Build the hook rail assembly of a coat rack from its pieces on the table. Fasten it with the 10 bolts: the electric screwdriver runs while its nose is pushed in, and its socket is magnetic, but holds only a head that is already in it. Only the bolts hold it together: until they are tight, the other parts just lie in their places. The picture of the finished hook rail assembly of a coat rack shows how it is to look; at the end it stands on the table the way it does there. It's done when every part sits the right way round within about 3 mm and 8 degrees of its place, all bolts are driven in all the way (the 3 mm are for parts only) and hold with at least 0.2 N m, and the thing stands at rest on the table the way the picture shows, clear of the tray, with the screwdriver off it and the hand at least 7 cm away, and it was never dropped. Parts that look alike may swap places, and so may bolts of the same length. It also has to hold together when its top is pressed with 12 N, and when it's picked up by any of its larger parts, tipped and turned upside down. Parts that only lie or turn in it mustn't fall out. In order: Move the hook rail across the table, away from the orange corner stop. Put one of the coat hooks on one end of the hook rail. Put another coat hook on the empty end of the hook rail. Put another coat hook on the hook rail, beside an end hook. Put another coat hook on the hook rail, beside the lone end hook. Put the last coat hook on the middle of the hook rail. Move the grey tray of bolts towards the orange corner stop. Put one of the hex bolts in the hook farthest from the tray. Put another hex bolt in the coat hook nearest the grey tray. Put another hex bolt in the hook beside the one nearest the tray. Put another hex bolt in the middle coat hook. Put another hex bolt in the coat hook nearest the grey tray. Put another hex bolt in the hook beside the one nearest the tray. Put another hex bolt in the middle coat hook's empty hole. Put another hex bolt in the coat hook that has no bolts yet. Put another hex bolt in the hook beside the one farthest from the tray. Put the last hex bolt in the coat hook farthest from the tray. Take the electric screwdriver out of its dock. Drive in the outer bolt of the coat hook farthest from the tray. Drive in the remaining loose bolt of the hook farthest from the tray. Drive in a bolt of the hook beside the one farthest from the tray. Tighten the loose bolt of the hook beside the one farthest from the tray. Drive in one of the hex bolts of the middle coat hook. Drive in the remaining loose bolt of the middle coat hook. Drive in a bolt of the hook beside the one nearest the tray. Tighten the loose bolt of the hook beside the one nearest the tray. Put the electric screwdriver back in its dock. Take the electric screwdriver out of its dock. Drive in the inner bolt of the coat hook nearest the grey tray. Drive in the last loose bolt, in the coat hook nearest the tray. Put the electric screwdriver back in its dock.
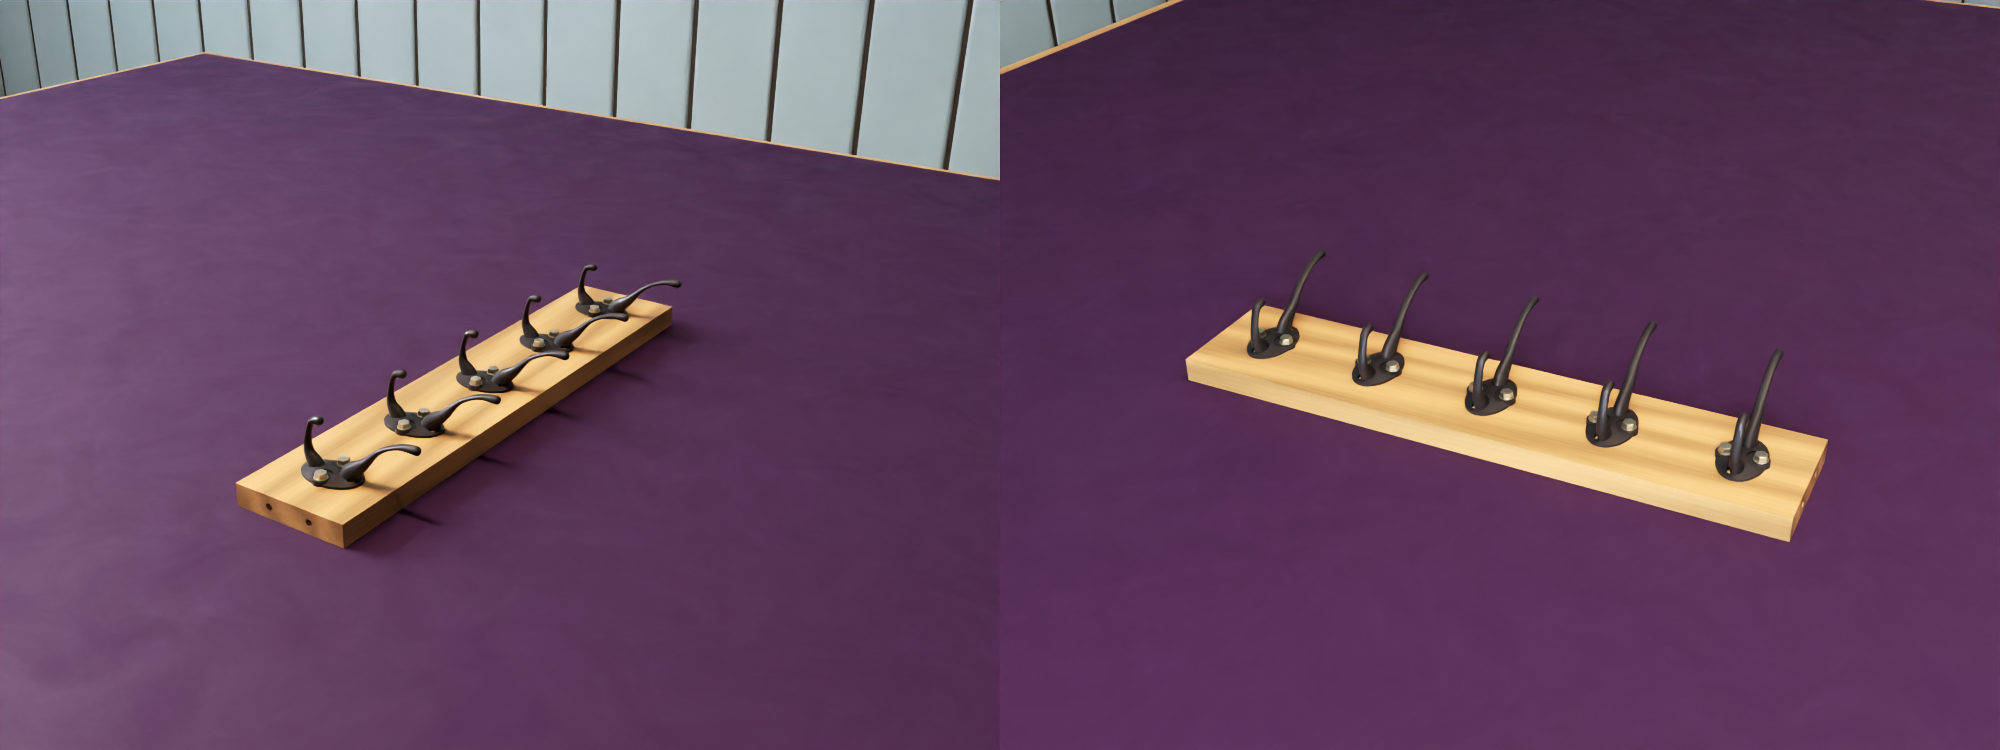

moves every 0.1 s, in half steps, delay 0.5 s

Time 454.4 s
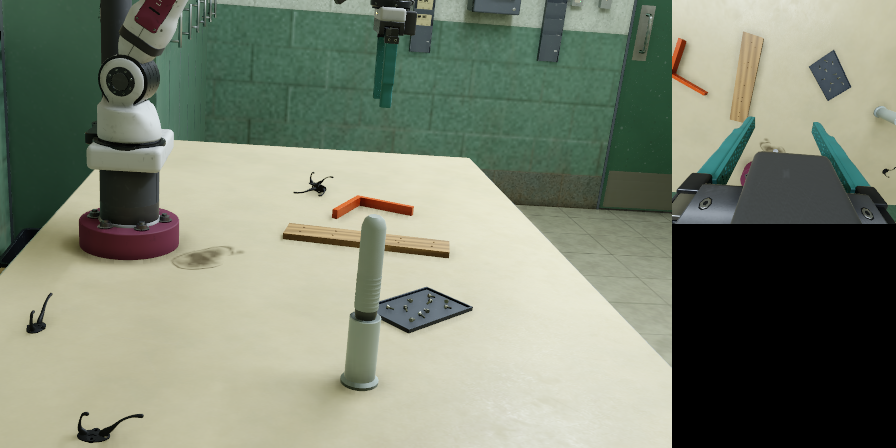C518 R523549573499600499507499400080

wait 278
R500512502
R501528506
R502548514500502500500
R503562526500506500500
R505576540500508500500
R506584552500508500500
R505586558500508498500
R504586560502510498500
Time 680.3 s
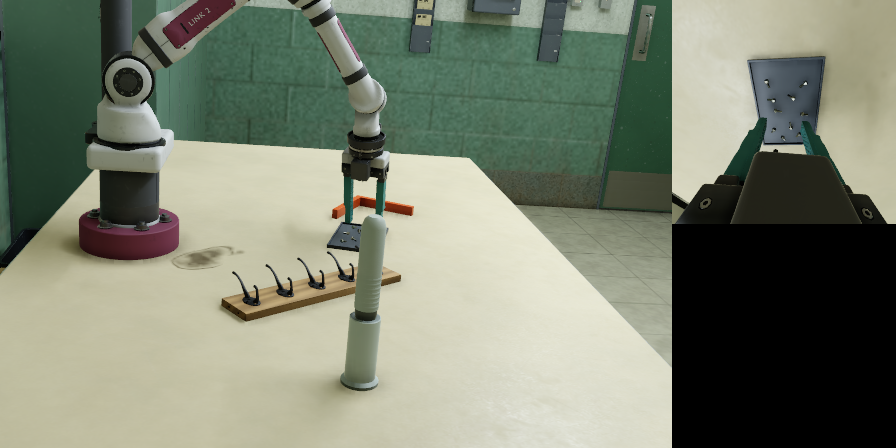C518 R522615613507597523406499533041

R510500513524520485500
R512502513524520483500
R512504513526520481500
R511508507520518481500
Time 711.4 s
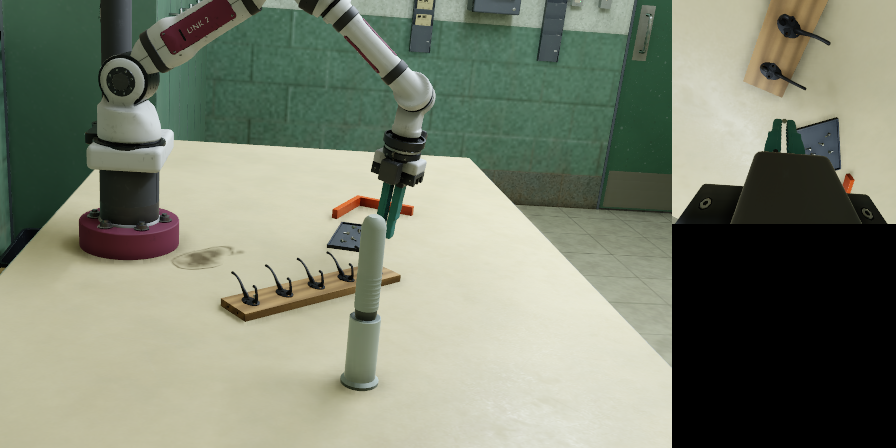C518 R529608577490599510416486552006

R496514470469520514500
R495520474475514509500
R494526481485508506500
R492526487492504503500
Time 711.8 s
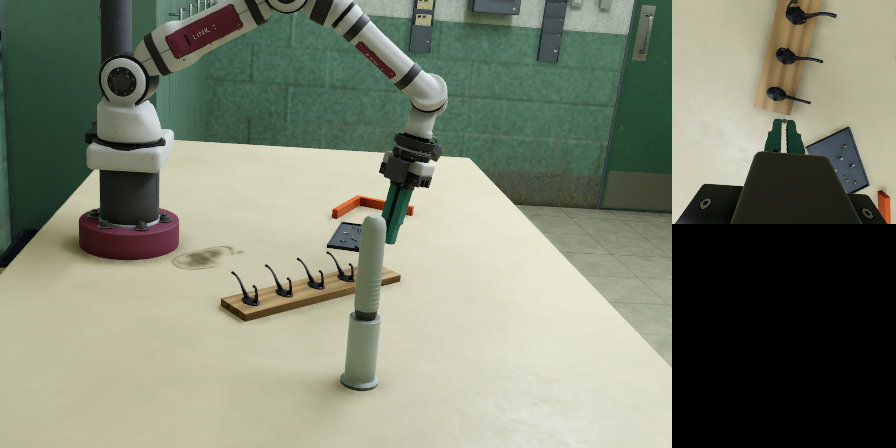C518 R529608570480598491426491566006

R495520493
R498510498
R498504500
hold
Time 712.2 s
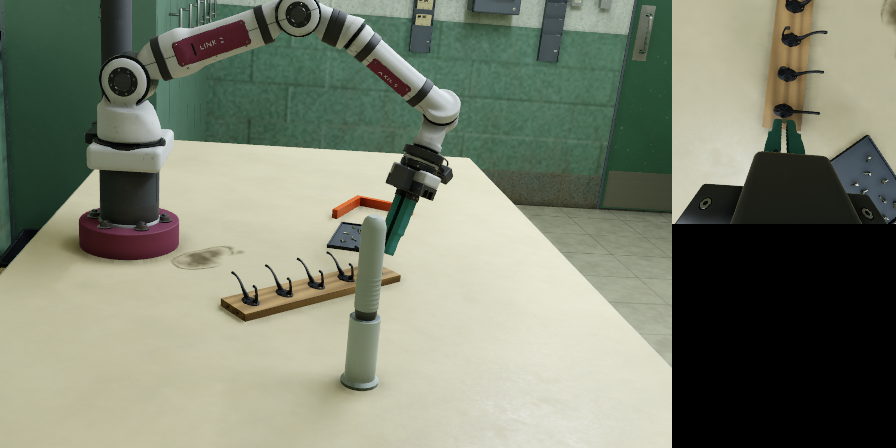C518 R528611564470592476435499576006

hold
hold
hold
hold
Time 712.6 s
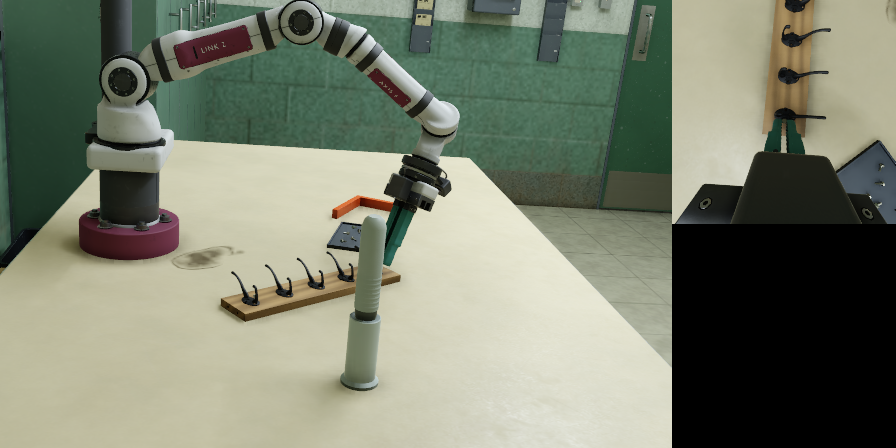C518 R527614563469591474436500577006

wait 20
R500502500
R498504500
R498506500
hold
R500504500
R500504498
R500504498
hold
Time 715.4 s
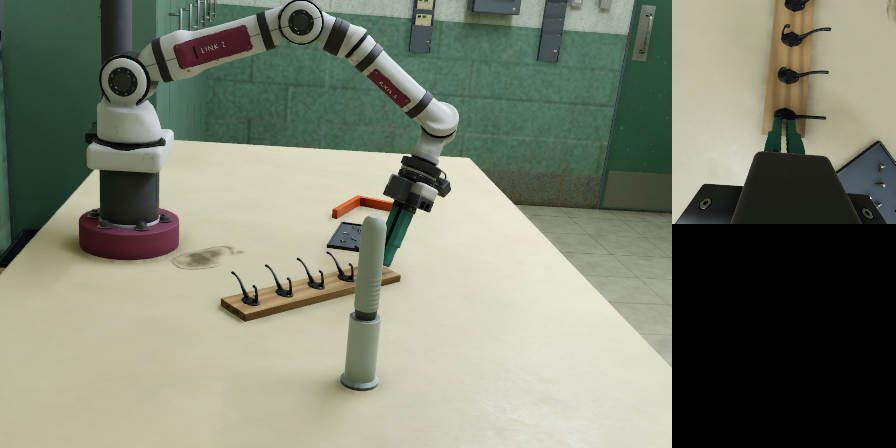C518 R527615563469591474436500577006

R498502498
hold
hold
hold
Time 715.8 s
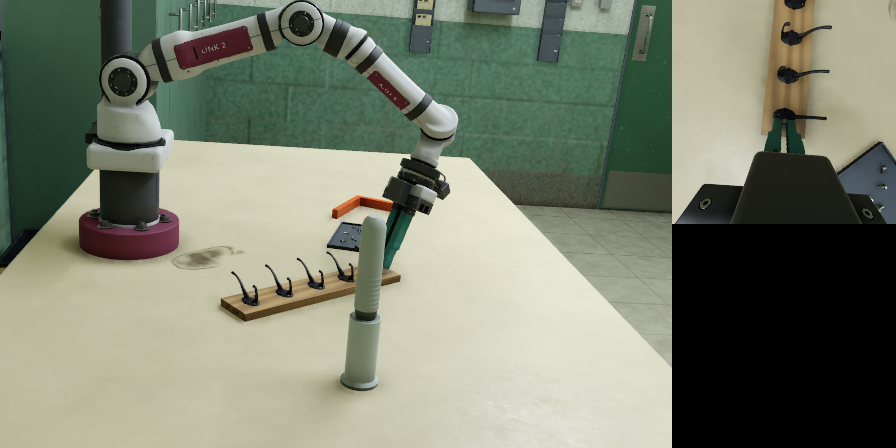C518 R527616563469591474436500577006

R500504500
hold
hold
hold
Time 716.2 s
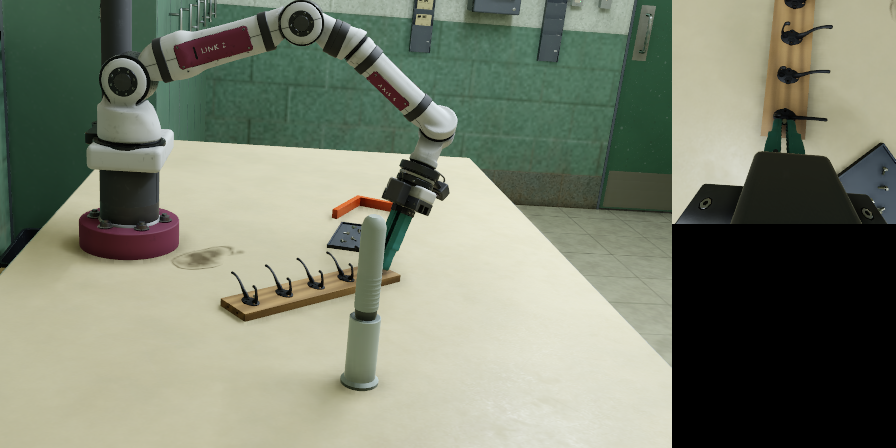C518 R527616563469591474436500577006

hold
hold
hold
hold
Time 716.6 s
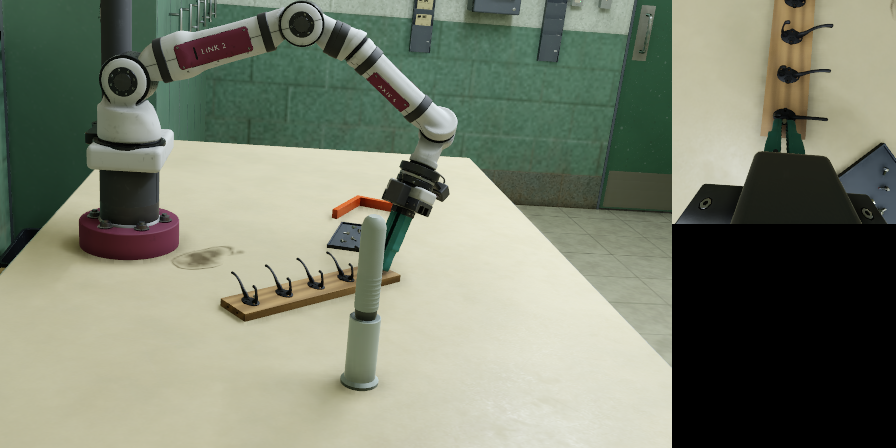C518 R527617563469591474436500577006

hold
hold
hold
hold
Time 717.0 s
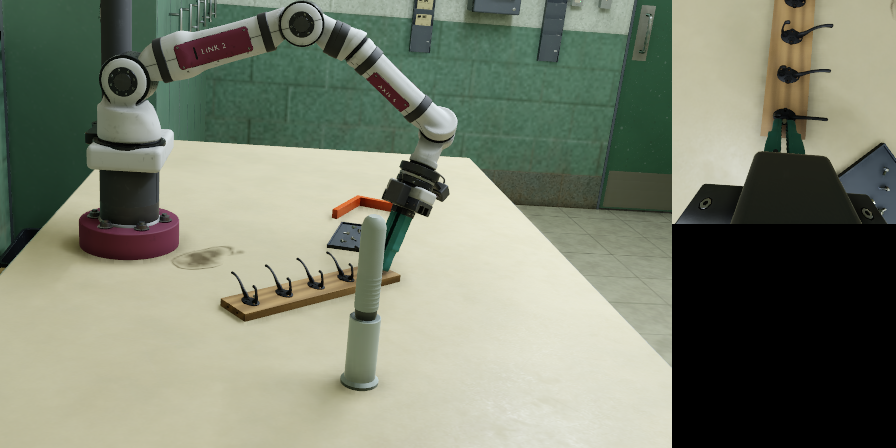C518 R527617563469591474436500577006

hold
hold
hold
hold
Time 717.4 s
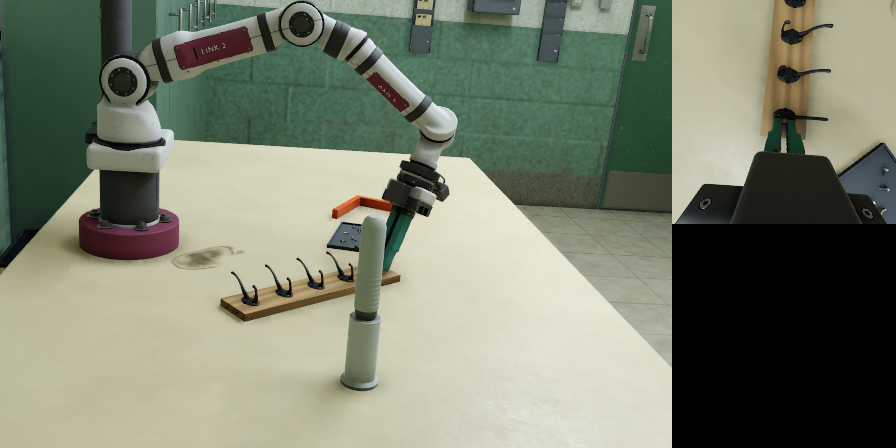C518 R527617563469591474436500577006

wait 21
R500500500500500500515
R500500500500500500505
hold
hold
hold
hold
R500498500
R502484504
R507470509502500500500
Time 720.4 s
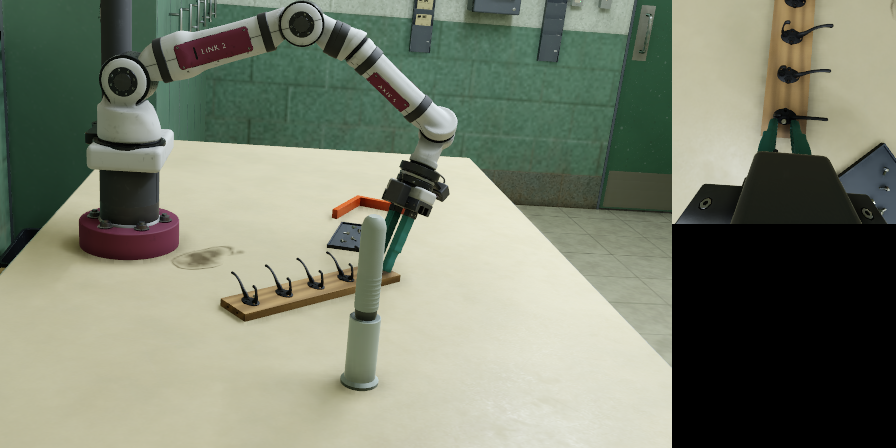C518 R527617563469591474436500577021

R512460519506496499500
R516460528512490497500
R515468538519484494500
R511478543525480493500
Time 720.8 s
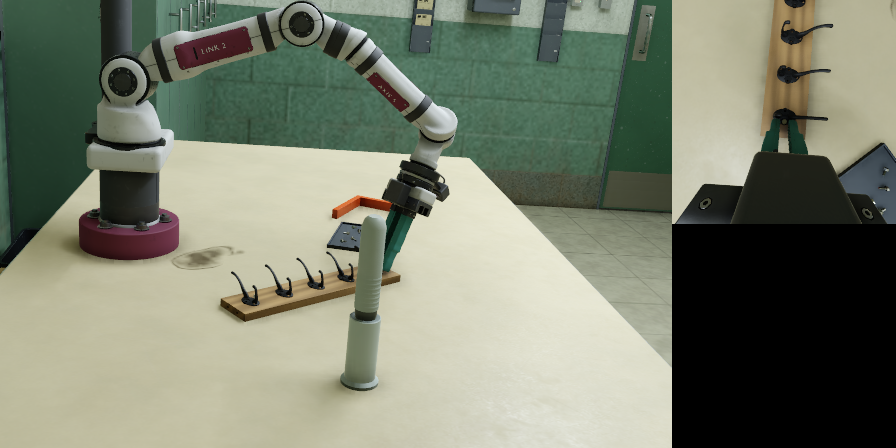C518 R527617563469591474436500577011

R508484545527480493500
R508488545527478491500
R506492546529478490500
R504492546529478492500
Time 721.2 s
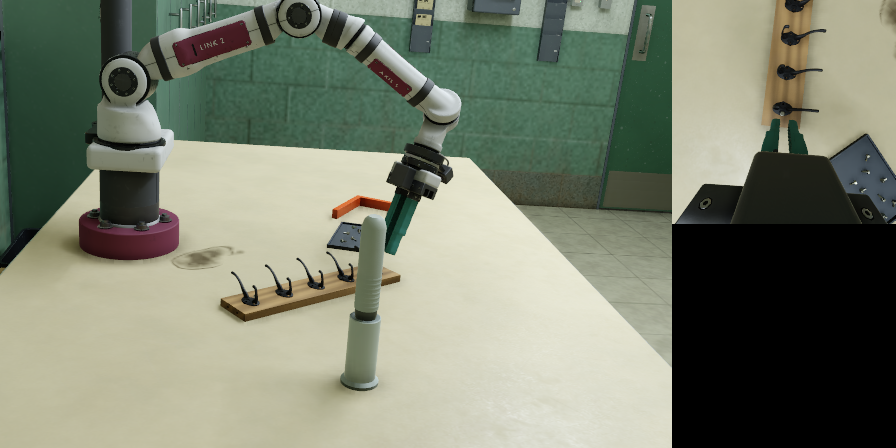C518 R529609566471593477433498574011

R504494548529478492500
R502494550529478490500
R499496553529478490500
R499498553529478492500
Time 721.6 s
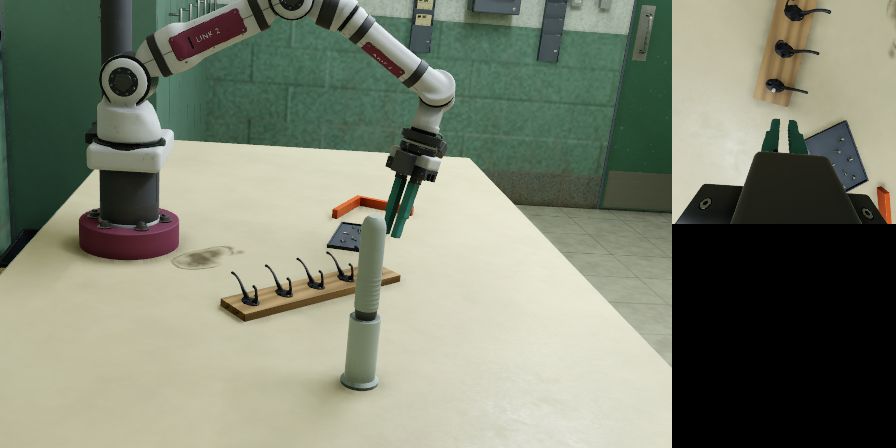C518 R531606575479597491422490562011

R498500551529478492500
R496502551529478492500
R496502551529478492500
R494502551529478490500
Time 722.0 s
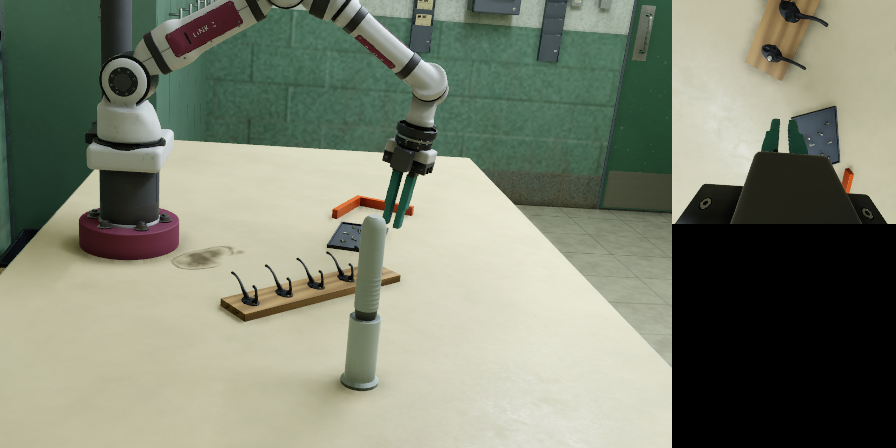C518 R532605585486599508412484546011

R492504551529478490500
R490506550529478492500
R488508548529478492500
R486510546529478492500
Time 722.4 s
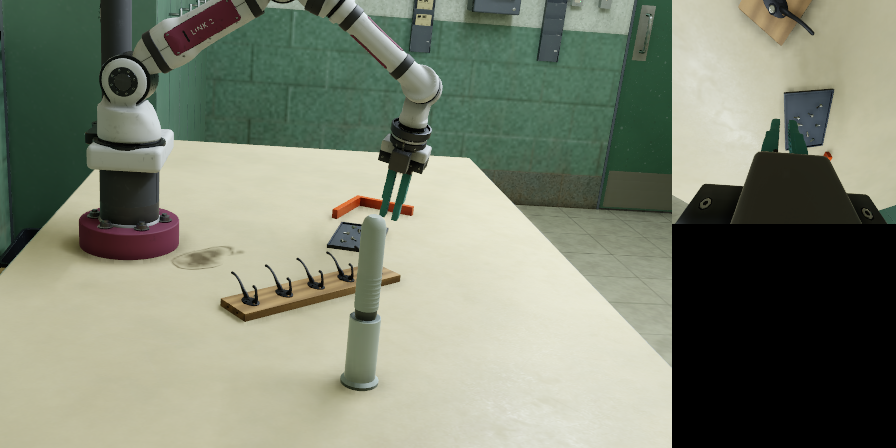C518 R532605596489596525405482527011

R486512546529478492500
R488514546529478492500
R485518542529478490500
R485522538529480490500
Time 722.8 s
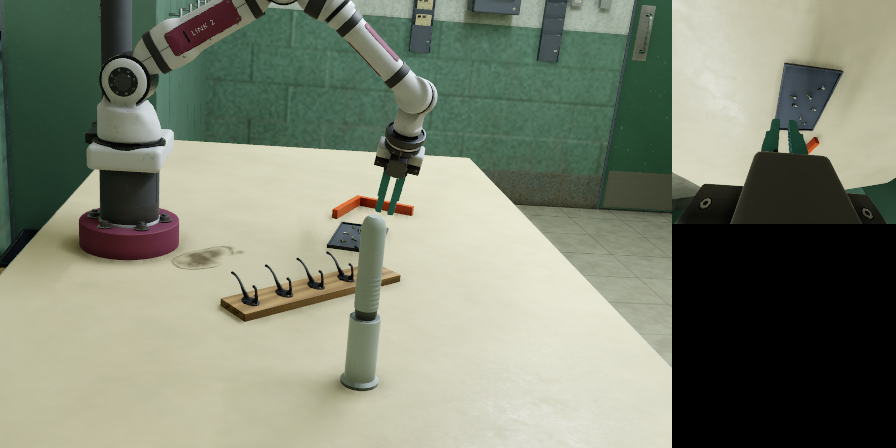C518 R531606607489590542401485508011

R488528532523484493500
R493530523516488496500
R496528513508494499500
R499520506
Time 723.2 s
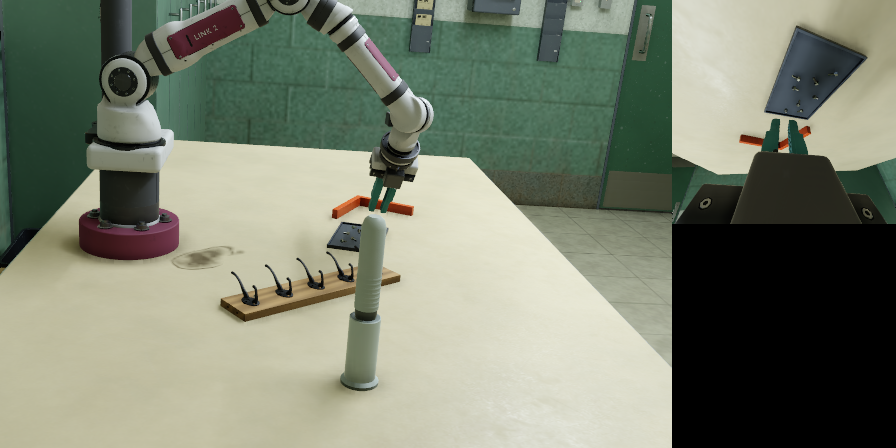C518 R529609617486581558401491489011

R498510502
R500504500
hold
hold
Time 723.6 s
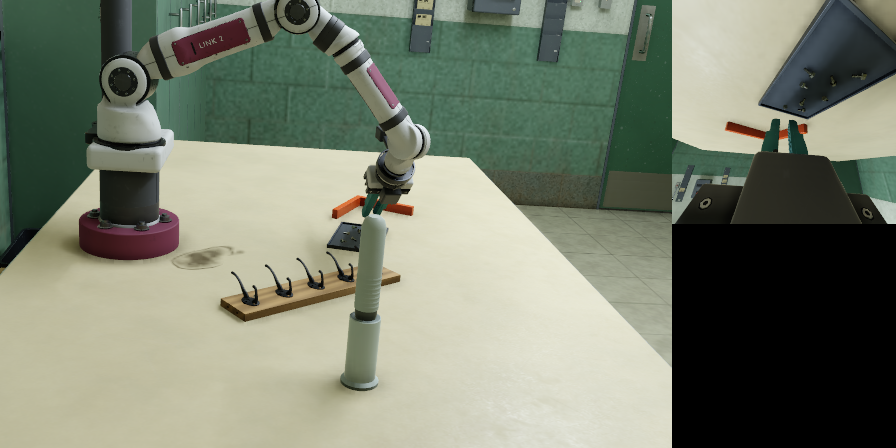C518 R527614623483572567403498477011

hold
hold
hold
hold
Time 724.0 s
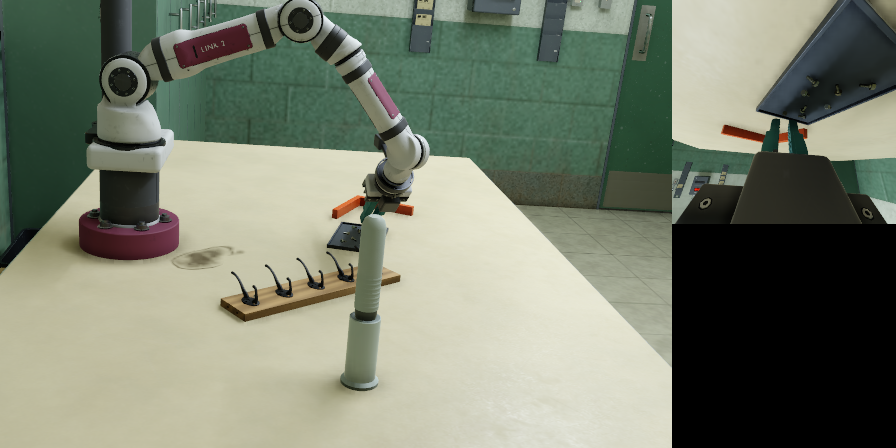C518 R526617625482570569403499475011

hold
hold
hold
hold
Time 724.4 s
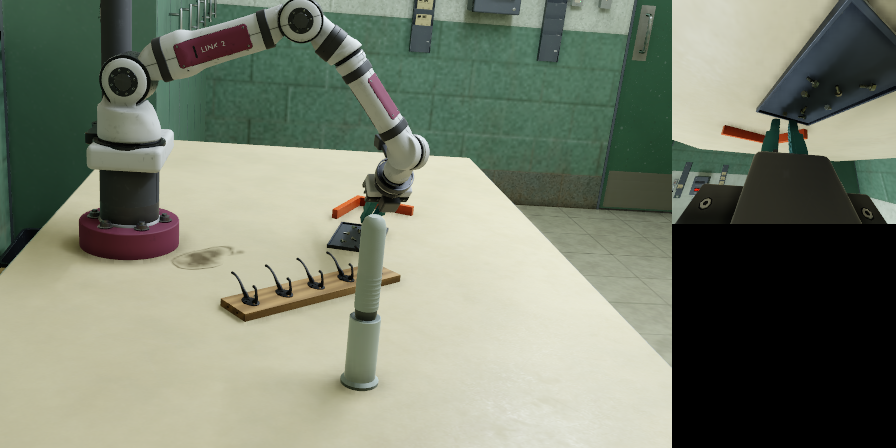C518 R526617625482570569403499475011

hold
hold
hold
hold
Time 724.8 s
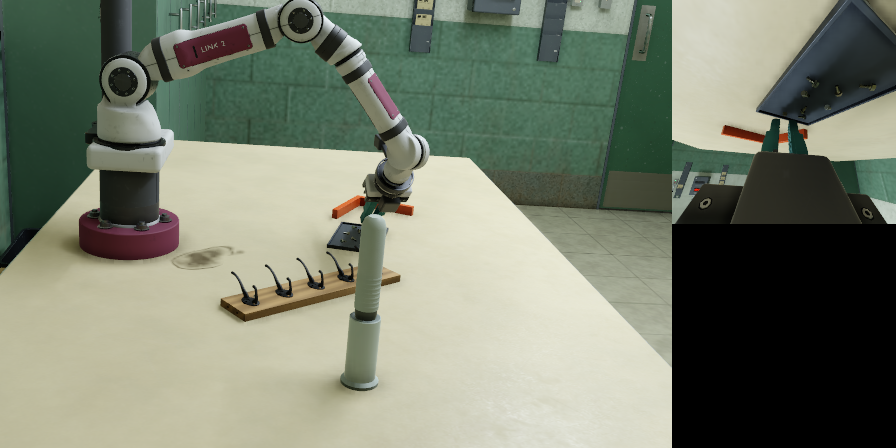C518 R526617625482570569403499475011

hold
hold
hold
hold
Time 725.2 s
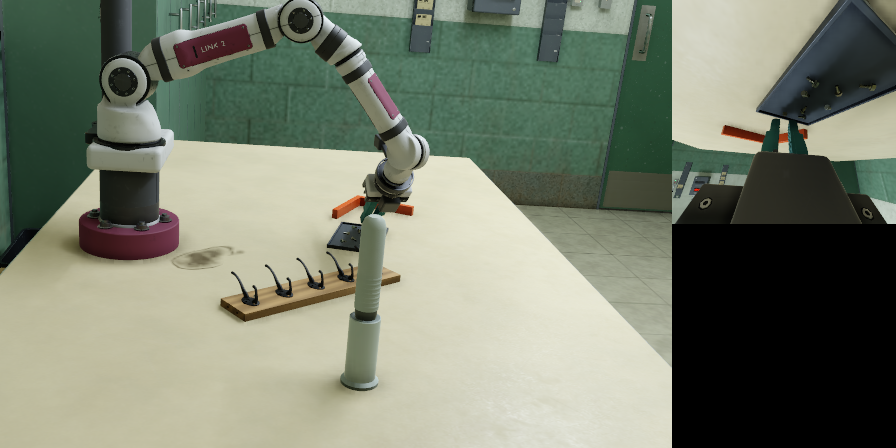C518 R526617625482570569403499475011

hold
hold
hold
hold
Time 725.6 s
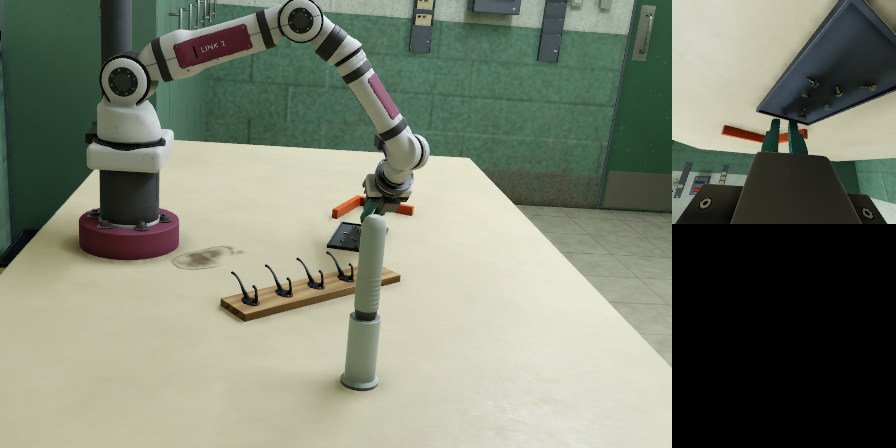C518 R526617625482570569403499475011

hold
hold
hold
hold
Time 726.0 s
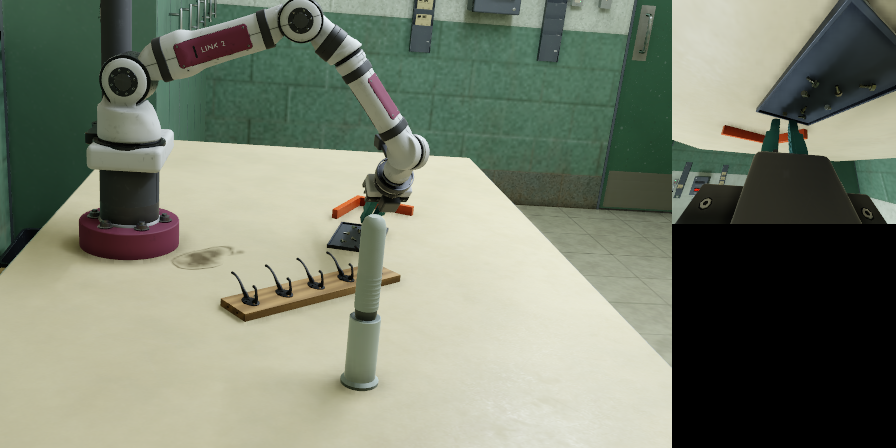C518 R526617625482570569403499475011

hold
hold
hold
hold
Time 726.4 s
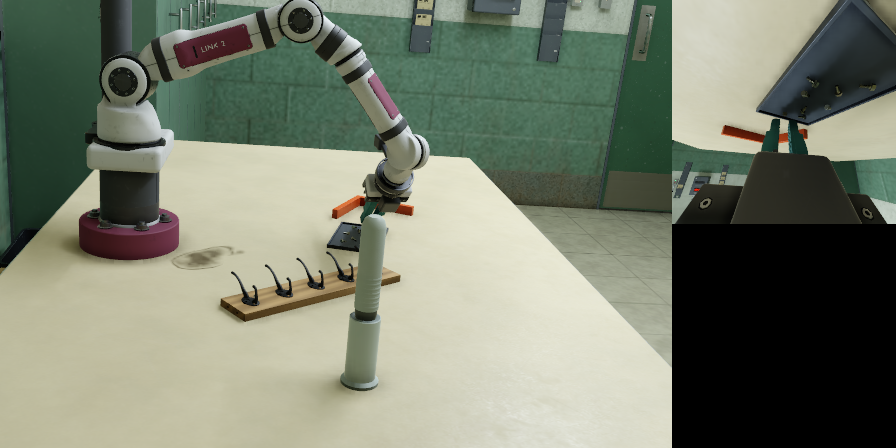C518 R526617625482570569403499475011

hold
hold
hold
hold
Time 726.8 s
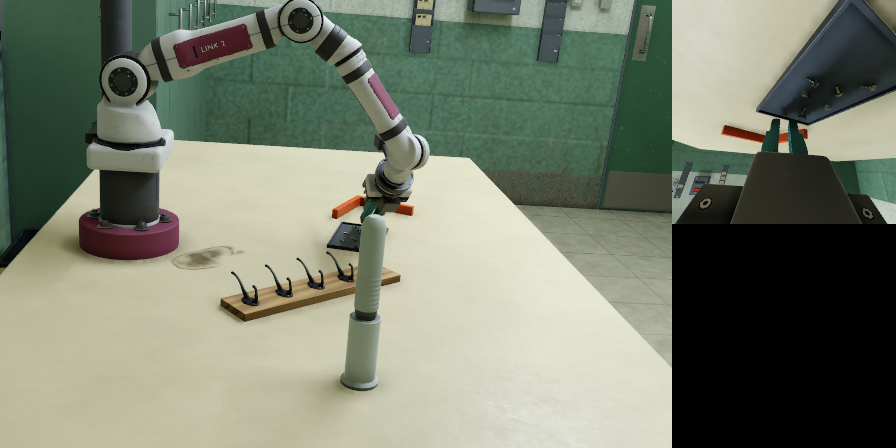C518 R526617625482570569403499475011

hold
hold
hold
hold
